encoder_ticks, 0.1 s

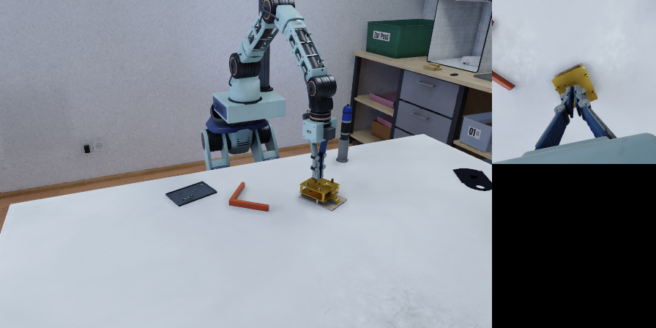R joints -4 44 -1 86 3 49 -15, 601 36 91, 2 2 -100, -28 96 1, 4. Torso joints 321. Base. Camera 1582 -579 663, -85 32 -43, 35 94 -1
2002,2552,2033,3023,2077,2603,1876,4,321,0,0,2048

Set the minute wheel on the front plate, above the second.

1994,2559,2029,3008,2071,2620,1885,0,321,0,0,2048
